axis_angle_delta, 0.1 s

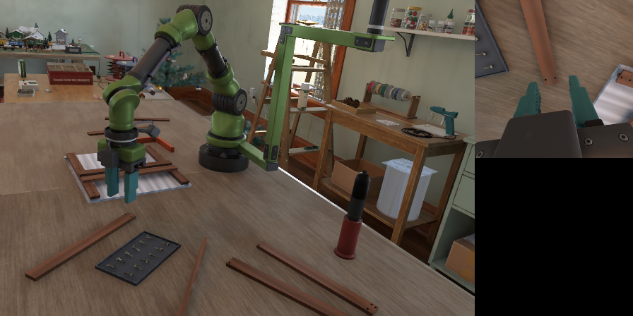R 399 258 70, 0 -1 -100, 56 -83 1, 40. Camera 584 1042 476, -49 -80 -36, -87 48 11

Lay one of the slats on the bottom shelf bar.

position: 0.2 0.9 -0.9; rotation: 0.16 -0.04 0.99 0.8
